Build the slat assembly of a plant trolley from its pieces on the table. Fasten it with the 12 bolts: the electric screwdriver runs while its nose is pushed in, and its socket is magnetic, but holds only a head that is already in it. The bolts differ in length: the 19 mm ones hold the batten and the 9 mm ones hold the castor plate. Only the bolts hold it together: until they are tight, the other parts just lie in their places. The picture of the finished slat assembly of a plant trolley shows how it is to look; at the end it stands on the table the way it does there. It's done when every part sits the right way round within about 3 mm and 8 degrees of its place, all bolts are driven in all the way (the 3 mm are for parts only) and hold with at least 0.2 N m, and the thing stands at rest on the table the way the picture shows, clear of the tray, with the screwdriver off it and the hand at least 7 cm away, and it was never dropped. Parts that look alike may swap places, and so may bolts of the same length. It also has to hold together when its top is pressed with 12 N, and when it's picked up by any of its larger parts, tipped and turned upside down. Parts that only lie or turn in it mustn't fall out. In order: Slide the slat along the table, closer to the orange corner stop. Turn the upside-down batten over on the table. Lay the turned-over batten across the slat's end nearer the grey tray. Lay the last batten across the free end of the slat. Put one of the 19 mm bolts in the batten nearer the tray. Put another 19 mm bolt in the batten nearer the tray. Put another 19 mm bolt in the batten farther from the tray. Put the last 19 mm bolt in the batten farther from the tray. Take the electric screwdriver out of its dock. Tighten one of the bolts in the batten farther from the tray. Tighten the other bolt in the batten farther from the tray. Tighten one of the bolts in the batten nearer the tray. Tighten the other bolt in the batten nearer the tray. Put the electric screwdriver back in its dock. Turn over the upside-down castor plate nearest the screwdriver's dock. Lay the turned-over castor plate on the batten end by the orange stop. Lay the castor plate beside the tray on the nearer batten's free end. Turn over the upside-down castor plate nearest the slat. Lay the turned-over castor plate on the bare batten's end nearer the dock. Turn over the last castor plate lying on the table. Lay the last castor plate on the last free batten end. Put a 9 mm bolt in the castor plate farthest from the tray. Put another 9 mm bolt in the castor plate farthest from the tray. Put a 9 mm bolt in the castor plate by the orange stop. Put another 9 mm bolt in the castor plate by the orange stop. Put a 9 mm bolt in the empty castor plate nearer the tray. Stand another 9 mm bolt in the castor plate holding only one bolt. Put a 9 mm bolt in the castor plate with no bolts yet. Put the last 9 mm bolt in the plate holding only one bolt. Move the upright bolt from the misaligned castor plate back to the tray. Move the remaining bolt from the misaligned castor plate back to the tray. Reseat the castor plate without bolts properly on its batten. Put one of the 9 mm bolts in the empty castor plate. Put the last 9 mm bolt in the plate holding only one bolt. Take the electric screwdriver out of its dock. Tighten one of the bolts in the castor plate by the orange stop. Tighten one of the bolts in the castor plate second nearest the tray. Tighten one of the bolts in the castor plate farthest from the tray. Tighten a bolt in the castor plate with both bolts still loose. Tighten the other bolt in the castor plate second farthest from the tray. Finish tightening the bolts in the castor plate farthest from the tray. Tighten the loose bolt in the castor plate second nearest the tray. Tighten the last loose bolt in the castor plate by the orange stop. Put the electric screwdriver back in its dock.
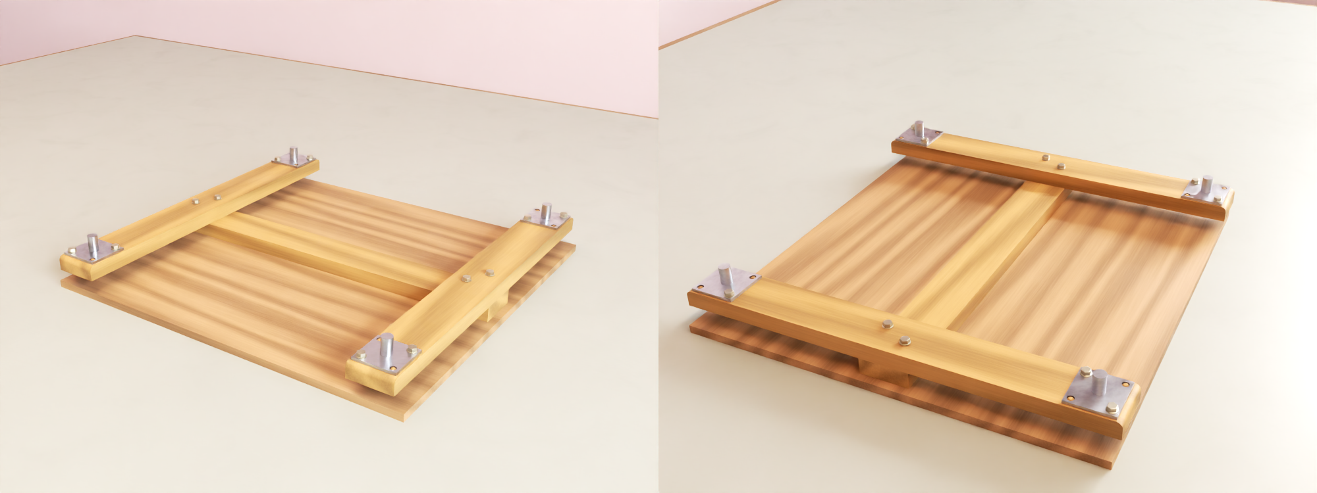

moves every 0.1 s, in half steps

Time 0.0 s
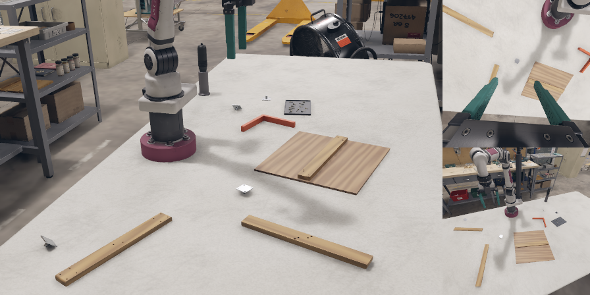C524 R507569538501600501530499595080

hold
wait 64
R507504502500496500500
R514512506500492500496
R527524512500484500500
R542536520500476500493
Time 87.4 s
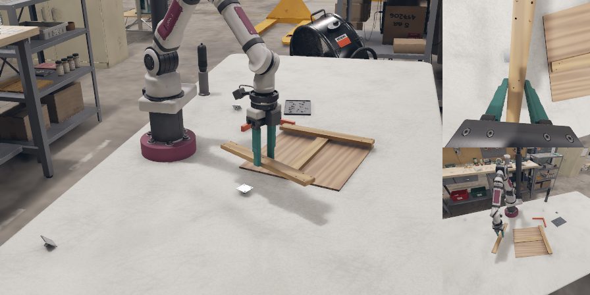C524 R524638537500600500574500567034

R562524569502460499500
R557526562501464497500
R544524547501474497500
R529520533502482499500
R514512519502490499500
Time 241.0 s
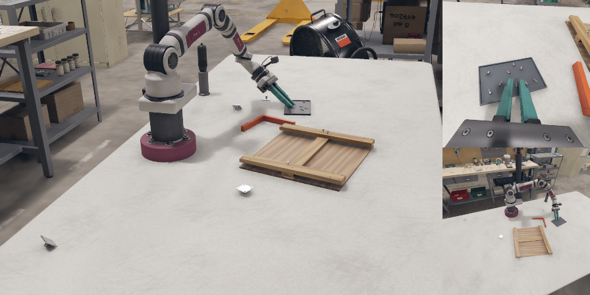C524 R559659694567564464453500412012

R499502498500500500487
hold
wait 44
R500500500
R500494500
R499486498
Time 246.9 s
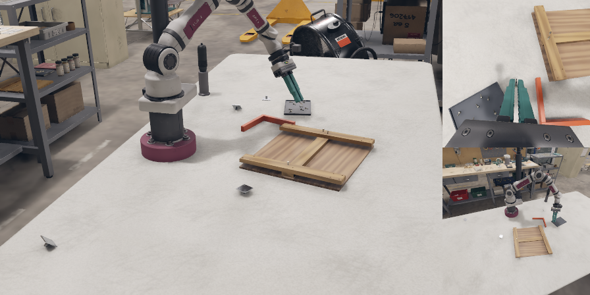C524 R562644663538584462429500430006

R498486402521528519500
R497488403520530517500
R493488404522530516500
R491488404522528516500
R490488402523528514500
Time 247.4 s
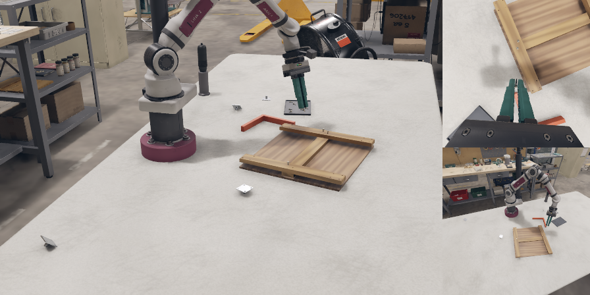C524 R561641638515595474413500450006

R490490402523530514500
R487494406524530511500
R483494407524528511500
R482494409526528509500
R482494409527530506500
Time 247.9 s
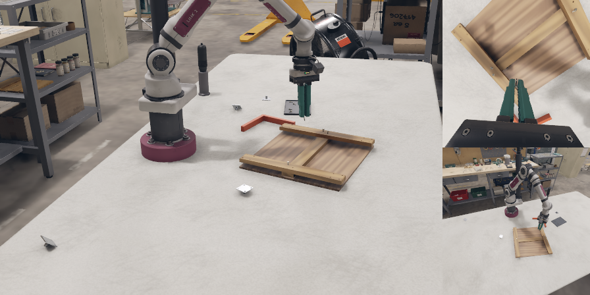C524 R558639613501600496403500474006

R481496407527530506500
R479500406526528504500
R476504409526530502500
R472504412528530502500
R472504410529530499500
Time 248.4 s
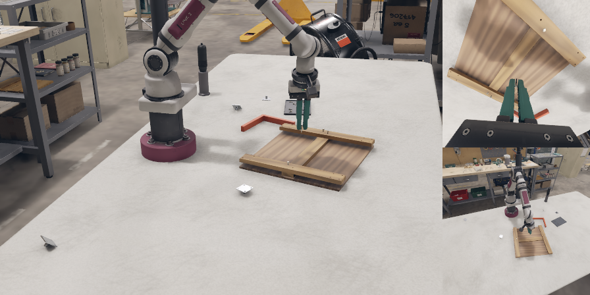C524 R552638589501597523400500502006

R470506411529530497500
R470508413528530495500
R472510417528530495500
R472512423525528494500
R473512435521524493500
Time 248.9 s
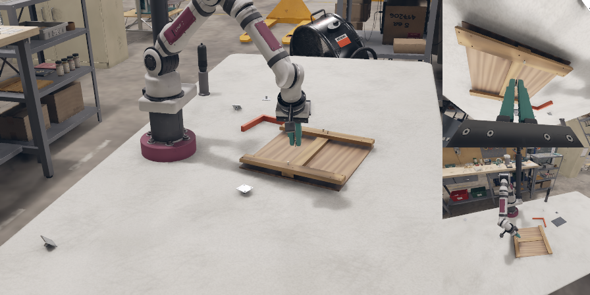C524 R545640566515587546404500529006

R481512454513516496500
R489510472508510498500
R496506487
R499502496
hold
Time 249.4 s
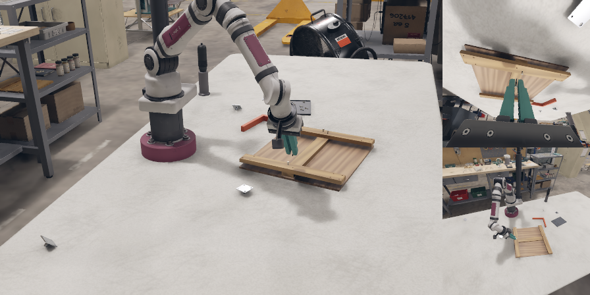C524 R543642559521583551407500537006

hold
hold
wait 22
R500504500
R502510499
R502516499
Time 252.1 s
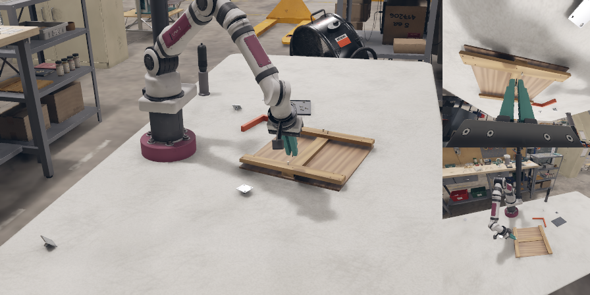C524 R543643559521583551407500537006

R500520500499500498500
R500522500
R500522500
R500518500
R500514500
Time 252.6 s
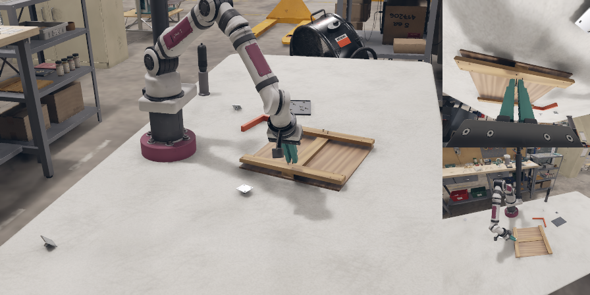C524 R543649559521583551407501537006

R500510500
R500508500
R500506500
R500504500
hold
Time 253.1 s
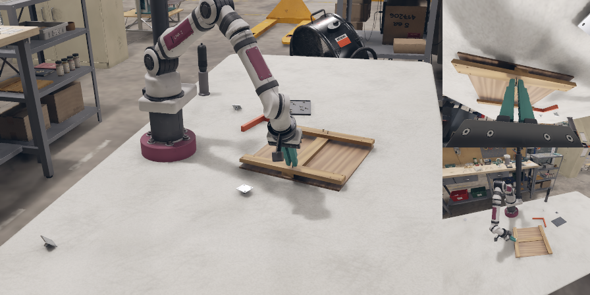C524 R543651559521583551407501537006

hold
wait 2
R500502500
R499502498
hold
R502502499
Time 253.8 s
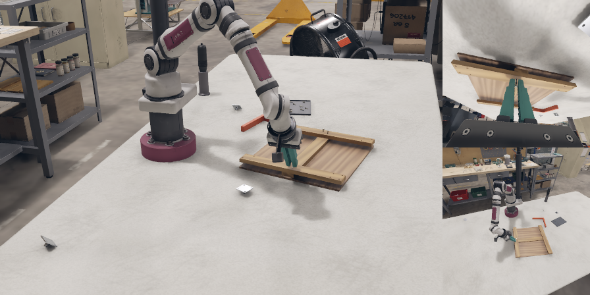C524 R543651558521583551407501537006

hold
hold
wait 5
R500502500
hold
R500502500
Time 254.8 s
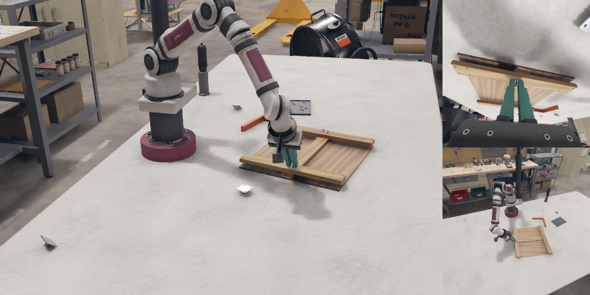C524 R543651559521583551407501537006

R498502501
hold
R500500500
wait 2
R500504500
R500506500
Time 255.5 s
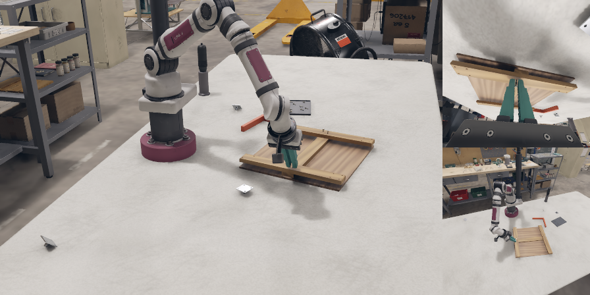C524 R543652559521583551407501537006

hold
R500502500
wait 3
R500500500500500500514
R500500500500500500504
hold
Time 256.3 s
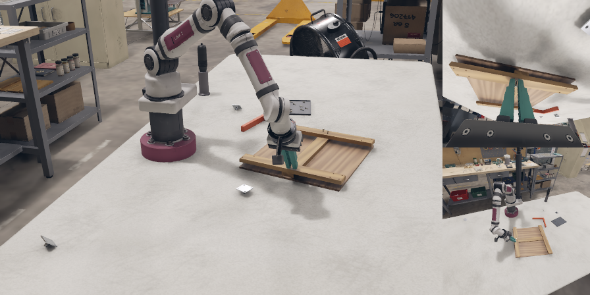C524 R543653559521583551407501537007

hold
hold
hold
hold
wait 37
R499498498
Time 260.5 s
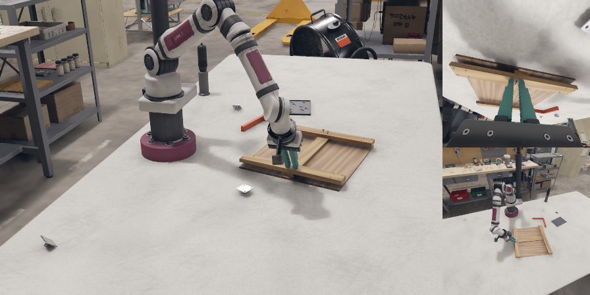C524 R543653559521583551407501537010

R499494496
R498484494
R498474494500500500503
R499468504502498499500
R499462517500496500509
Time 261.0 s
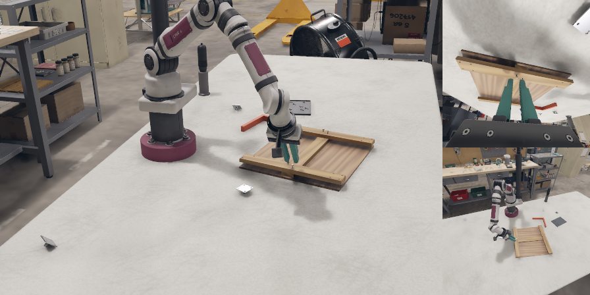C524 R542647559521583551407501536020

R504462541500490500500
R511464562500484500510
R513470580500480500500
R512476591500480500510
R510480598503478501500
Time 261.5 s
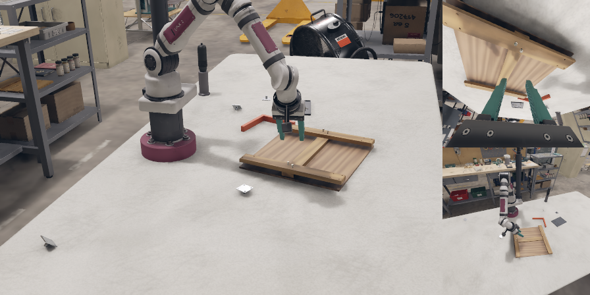C524 R545638578513584552402502522042

R508480600503478501510
R509478602500478500500
R509480602500478500510
R505482601500478500500
R500482601500478500506
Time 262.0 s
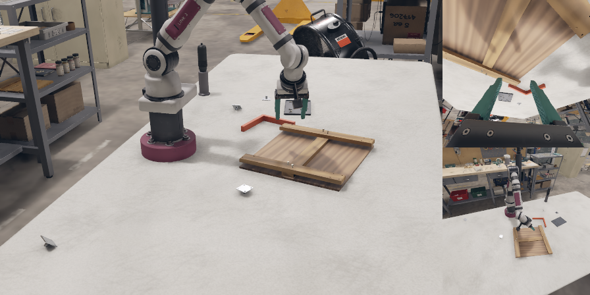C524 R546633605502585553400501502067

R494482600500480500500
R490484602500480500500
R488484602498478501500
R487482605498478501500
R486484603498480501500
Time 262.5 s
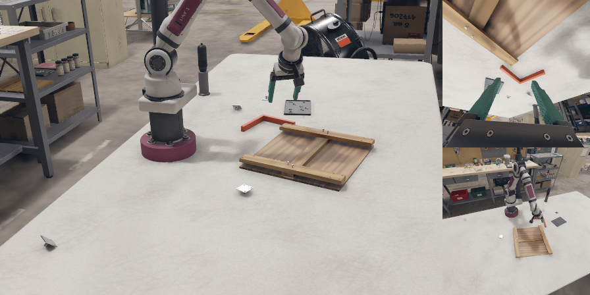C524 R542629632492587549402501482068

R484486602500480500505
R481488600500480500500
R479490599497480499500
R476490598497480499500
R472488599497482499497
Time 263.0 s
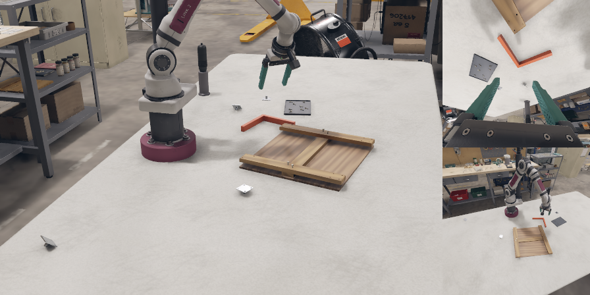C524 R536626658484588544406500465073

R470488598497482499500
R468488598497480499500
R466488597497480499500
R462490594497480499500
R459492590497480497500
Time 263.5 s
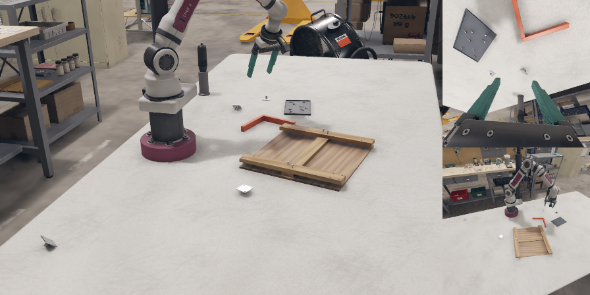C524 R526623683478591536414499448070

R455494592497480497500
R454494592497482497500
R454492592497482497500
R452492588497480497500
R447492586497480497500
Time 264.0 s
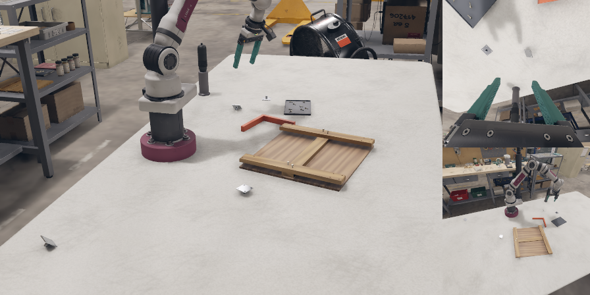C524 R513621706476593527425499434070

R445494584497480497500
R445496586497480497500
R443498585498480494500
R437498585498480494500
R438498576496482495500
